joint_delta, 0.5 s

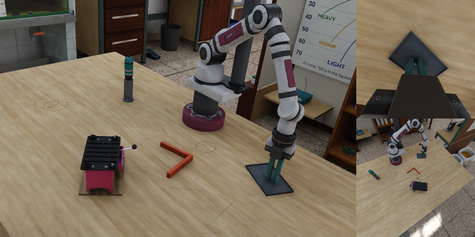R joints -75 45 103 -10 37 55, 104 394 15, 0 0 -100, 19 -98 0, 10. Camera 973 785 699, -63 -60 -49, -72 68 9

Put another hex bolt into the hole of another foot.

R488495512502492514501
